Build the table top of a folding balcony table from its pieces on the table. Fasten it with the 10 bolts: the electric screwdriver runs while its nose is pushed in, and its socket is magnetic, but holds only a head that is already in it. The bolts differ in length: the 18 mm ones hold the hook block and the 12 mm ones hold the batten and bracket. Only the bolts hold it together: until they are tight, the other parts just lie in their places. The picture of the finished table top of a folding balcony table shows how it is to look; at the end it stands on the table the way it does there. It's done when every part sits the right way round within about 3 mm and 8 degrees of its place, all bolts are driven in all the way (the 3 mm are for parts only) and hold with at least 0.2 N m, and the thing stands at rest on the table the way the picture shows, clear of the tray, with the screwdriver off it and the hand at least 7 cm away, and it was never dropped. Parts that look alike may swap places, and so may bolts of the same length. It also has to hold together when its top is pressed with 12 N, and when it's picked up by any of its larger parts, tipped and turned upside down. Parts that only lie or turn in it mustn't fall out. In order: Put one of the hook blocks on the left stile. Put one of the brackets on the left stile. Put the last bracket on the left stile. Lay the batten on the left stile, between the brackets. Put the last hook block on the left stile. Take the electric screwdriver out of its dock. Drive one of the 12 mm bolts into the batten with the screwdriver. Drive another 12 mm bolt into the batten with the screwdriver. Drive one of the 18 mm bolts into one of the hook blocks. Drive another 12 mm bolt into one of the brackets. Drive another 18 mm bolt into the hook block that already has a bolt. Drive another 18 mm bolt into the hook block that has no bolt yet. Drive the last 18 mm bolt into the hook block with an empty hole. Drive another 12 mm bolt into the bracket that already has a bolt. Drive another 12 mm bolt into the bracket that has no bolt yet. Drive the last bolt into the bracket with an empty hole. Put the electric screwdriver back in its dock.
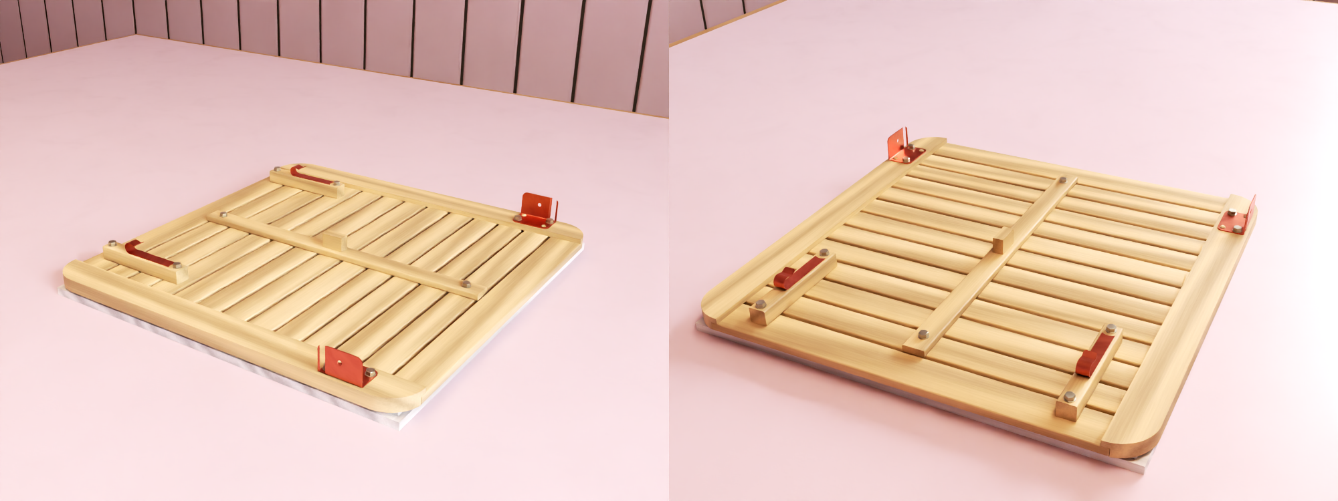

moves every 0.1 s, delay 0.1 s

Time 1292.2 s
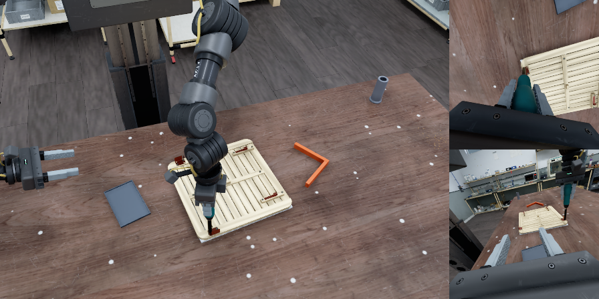C548 R403699418589523539540499408060e311637436 L492713392500600500509500600034e499617449

L500505501
hold
L500504500
hold
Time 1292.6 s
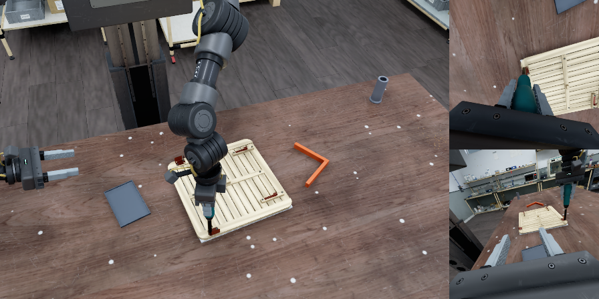C548 R403699418589523539540499408060e311637436 L492714392500600500509500600034e499617449

L500504500
hold
hold
hold
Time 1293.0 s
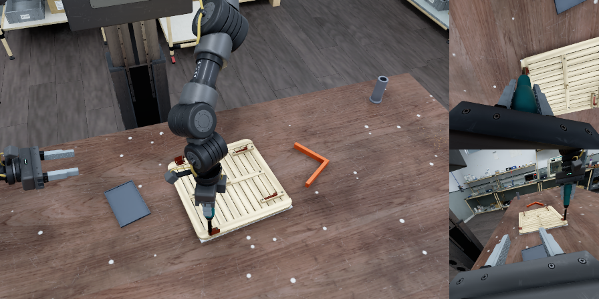C548 R403699418589523539540499408060e311637436 L492714392500600500509500600034e499617449

hold
L500504501
hold
hold
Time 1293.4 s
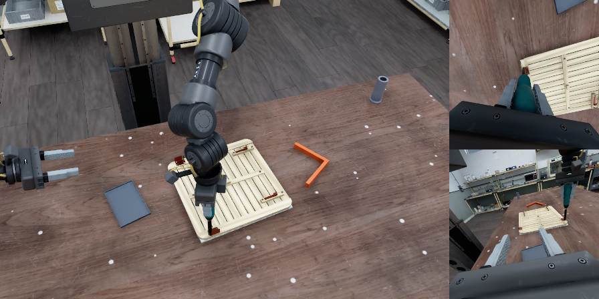C548 R403699418589523539540499408060e311637436 L492714392500600500509500600034e500617449

hold
L500504500
hold
hold
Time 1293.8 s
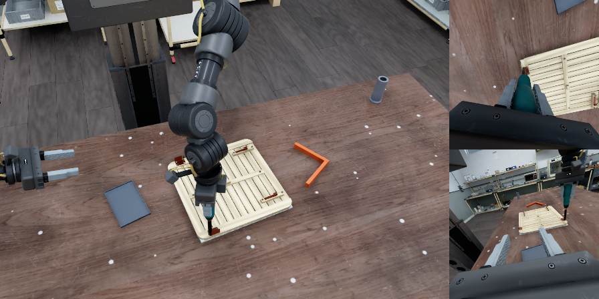C548 R403699418589523539540499408060e311637436 L492714392500600500509500600034e499617449

hold
hold
hold
hold
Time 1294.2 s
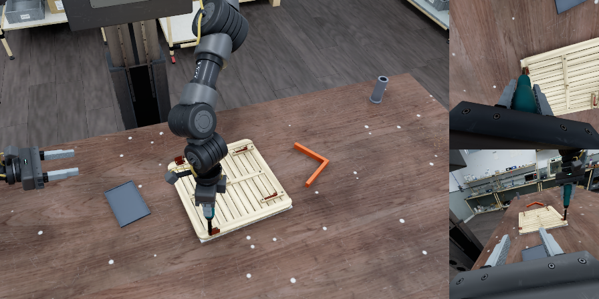C548 R403699418589523539540499408060e311637436 L492714392500600500509500600034e499617449

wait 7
L500502500500499501500
L500499500500496501500
L499496500
L499493500
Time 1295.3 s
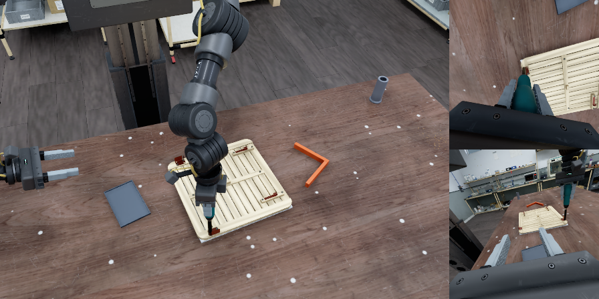C548 R403699418589523539540499408060e311637436 L492714392500600500507500600034e499617449

L499493500
L500493500
L500497501500499500500
hold
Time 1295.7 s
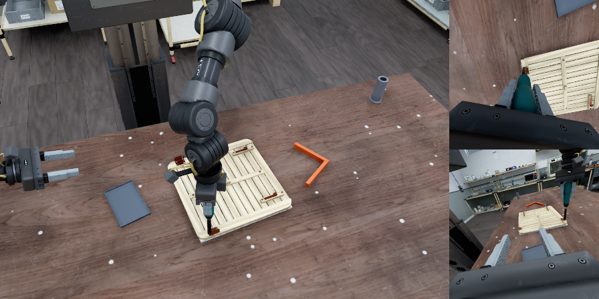C548 R403699418589523539540499408060e311637436 L492712392499600500506500600034e501615449

L500499500
hold
hold
hold
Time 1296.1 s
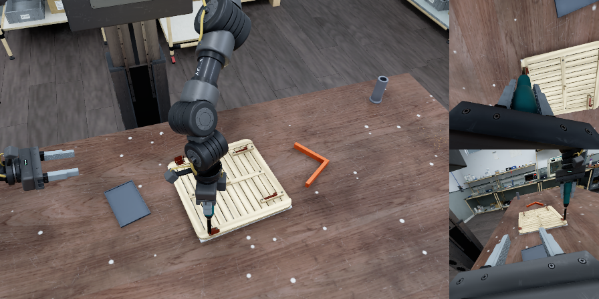C548 R403699418589523539540499408060e311637436 L492712392499600500505500600034e500615449

hold
hold
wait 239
L500495500
L500490500
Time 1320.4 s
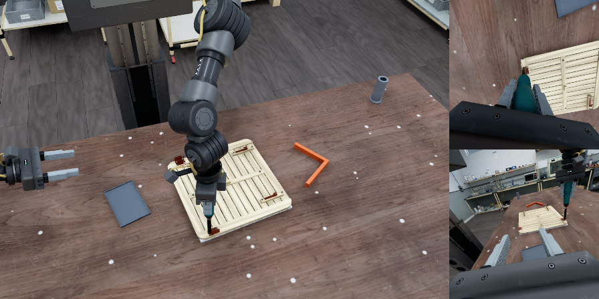C548 R403699418589523539540499408060e311637436 L492712392499600500505500600034e500615449

L499481502
L498476505
L495473513
L493473521
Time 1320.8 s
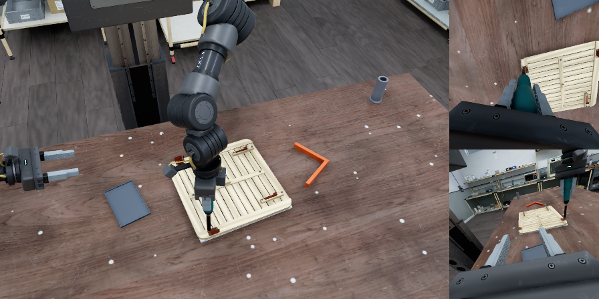C548 R403699418589522539540499408060e311637436 L491705393500600500505500600034e506607449

L490476525
L490481525
L491488519
L494492514
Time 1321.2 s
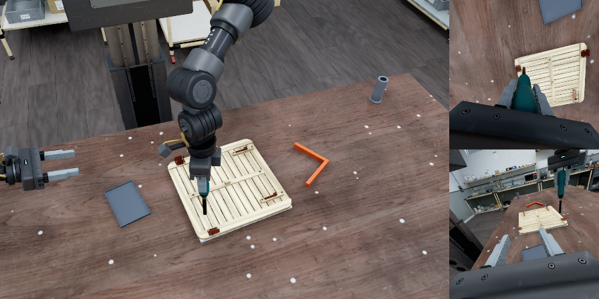C548 R403699418589523539540499408060e311637436 L488697401500600500505500600034e513599450

L497495507
hold
L500499501
hold
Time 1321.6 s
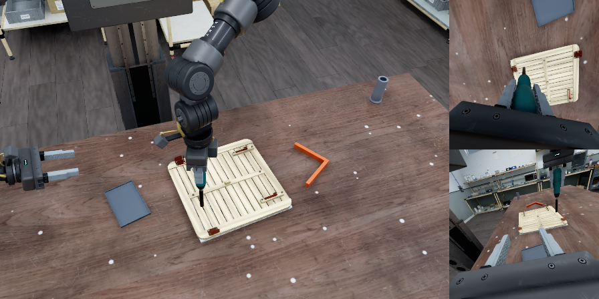C548 R403699418589523539540499408060e311637436 L486695404499600500505500600034e516597451

hold
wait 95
R501500500 L501499501 B497500504
R506500499500499500500 L506499503500499500500 B489500516
R516499499500496500500 L517498509499497500500 B477499534
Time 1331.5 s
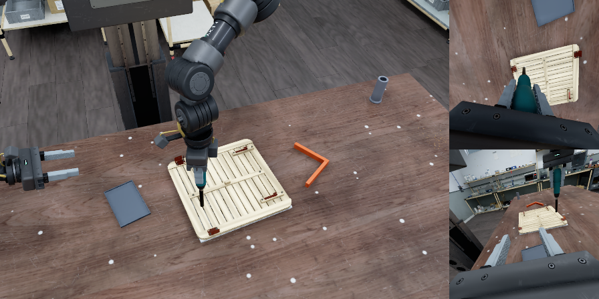C548 R404699418589523539540500408060e311637436 L487696405499600500504500600034e516597452

R527498500500493500500 L530497518499494500500 B465498551
R535497503500492500500 L537496525499493500500 B457498561
R533497505499494501500 L533497525500493501500 B453497566
R522498505499496500500 L521497518500495500500 B453497567
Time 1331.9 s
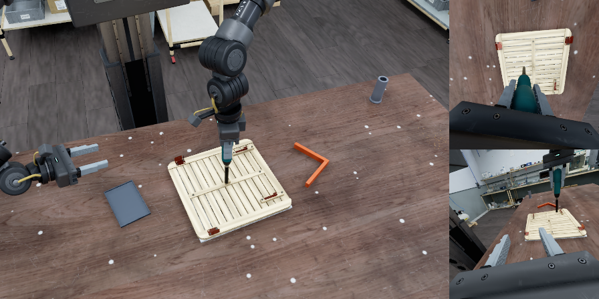C548 R427699430578522559561500420060e337639428 L511696437500600500482500598034e535596492

R508500502 L507498509 B458498561
R494501497500500500500 L493498496500501499500 B466498547
R483502492500503500500 L484499483501503500500 B475499534
R475501491500506500500 L479500474501506500500 B488500515
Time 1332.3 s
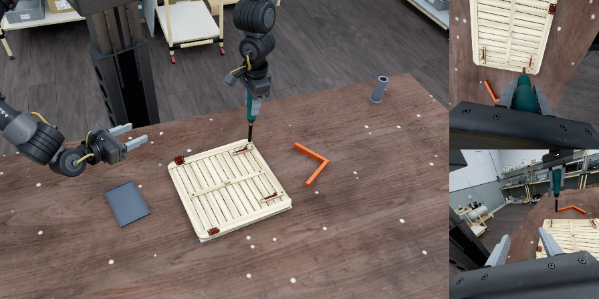C548 R441699448566523572574499433060e349639429 L523695470500600499464501593034e538595521

R469501490501508500500 L474501469500507500500 B499500503
R470501491501507500500 L475501471500507500500 B506500501
R479501493 L482500480500504500500 B506500501
R491500498500502500500 L493499492500502500500 B506500503
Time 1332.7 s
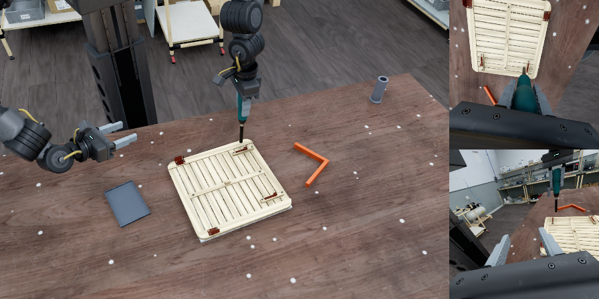C548 R432699447570523568570500428060e339637432 L515695464499600500469500595034e528597517

R500499503 L500499502 B513500507
R505498504500499500500 L505498507 B526500513
R510500501500498500500 L509500506500498500500 B539500519
R514503497501497500500 L513503503501497501500 B550501524
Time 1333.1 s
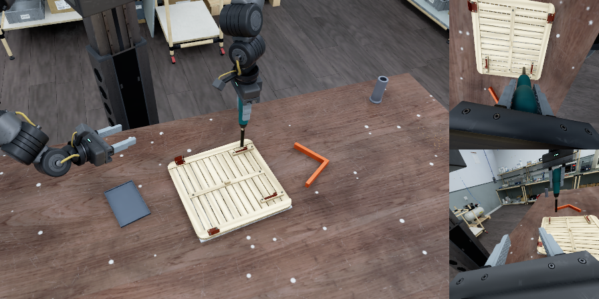C548 R438698442569522569571499429060e349637422 L520694460500600499468501595034e535597512

R514504497501497501500 L513504504501497501500 B558501528
R512501500500497500500 L510501508 B563502529
R507499503 L505499508500499500500 B562502529
R503498504 B558502527
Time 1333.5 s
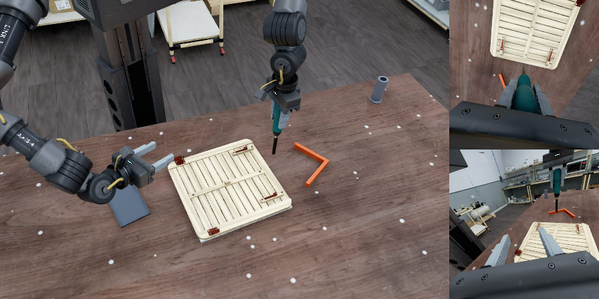C548 R465699427562522576577500437060e374638403 L545696453499600500459500591034e553597508

R497498502 L497497501 B553501523
R494499499500501500500 L495498496 B543501519
R491500498500502500500 L493498493500502500500 B531501514
R489499500500502500500 L492497494499502499500 B518500508
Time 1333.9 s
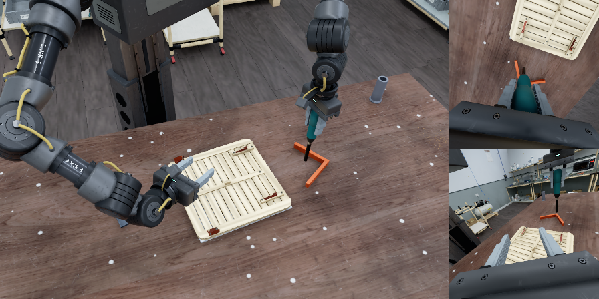C548 R489699415556522580582500443060e400638384 L567696446499600500452499588034e571597501

R487498501499503500500 L489496493499503499500
R486497500499503499500 L489496493499503499500
R488497499 L491496494
R494500498500501500500 L495498495
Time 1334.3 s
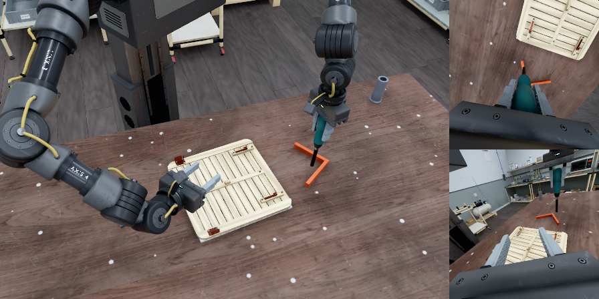C548 R490699412558523578581499441060e400637381 L568695442500600499454500589034e571597496

L500501496
hold
hold
hold
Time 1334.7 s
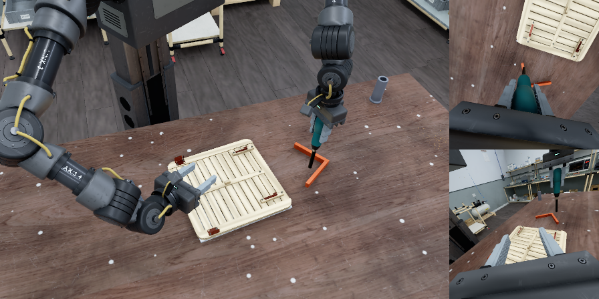C548 R489699411558523578580500440060e400637381 L568696440500600500454500589034e570597495

hold
hold
hold
hold
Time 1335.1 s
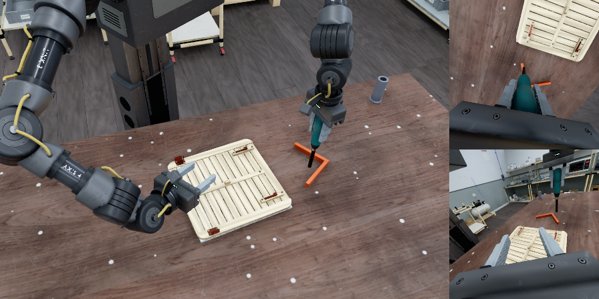C548 R489699411558523578580499440060e400637381 L567695440500600499454500589034e570597495

hold
hold
hold
hold
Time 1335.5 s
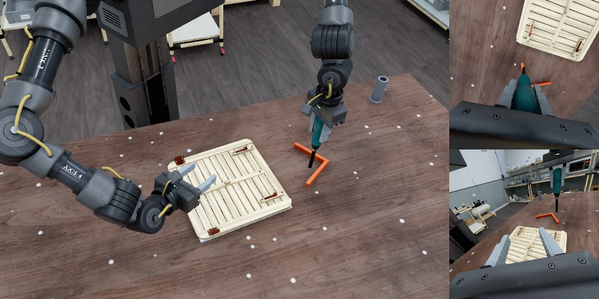C548 R489699411558523578580500440060e400637381 L568696440500600499454500589034e570597496

hold
hold
hold
hold
